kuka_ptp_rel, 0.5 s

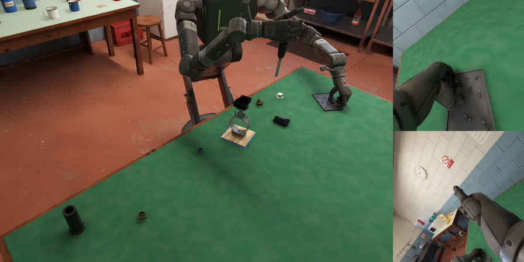R joints 64 12 -25 91 77 -46 66, 571 43 471, -15 99 8, 98 14 10, 0, tips 65 95 80, 22 50 78, 5 46 75, -12 45 74, -29 50 76. L joints 27 53 -24 90 50 -53 28, 540 391 -1, 5 -19 -98, -99 -15 -2, 4, tips 18 -33 106, 18 -61 108, 7 -44 74, -10 -40 66, -21 -39 60. Torso joints 248. Base. Camera 1455 -642 835, -73 24 -64, 32 95 0

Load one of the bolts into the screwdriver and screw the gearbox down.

R: PTP_REL {A1 -0.01, A2 0.02, A3 0.01, A4 0.05, A5 0.00, A6 -0.01, A7 0.03}
R: GRIP(0.4)
L: PTP_REL {A1 -0.02, A2 0.02, A3 0.01, A4 0.06, A5 -0.03, A6 -0.01, A7 0.04}
L: GRIP(0.0)
L: SET_thumb({thumb_x 0.2, thumb_y -3.6, thumb_z -2.8})
L: SET_index({index_x 1.0, index_y 3.1, index_z -1.2})
L: SET_middle({middle_x 0.1, middle_y 0.1, middle_z -5.7})
L: SET_ring({ring_x 0.1, ring_y 0.1, ring_z -4.7})
L: SET_little({little_x 0.6, little_y -1.1, little_z -4.5})
